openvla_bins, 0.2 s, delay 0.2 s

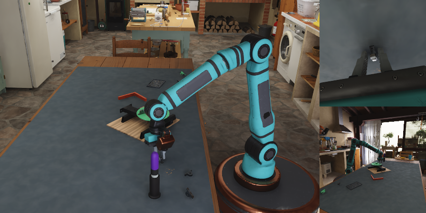R -1 229 1456, 8 96 28, 87 -20 44, 26. Base. Camera 846, 1 -90 -43

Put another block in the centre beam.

129 126 125 128 128 128 48 128 128 128
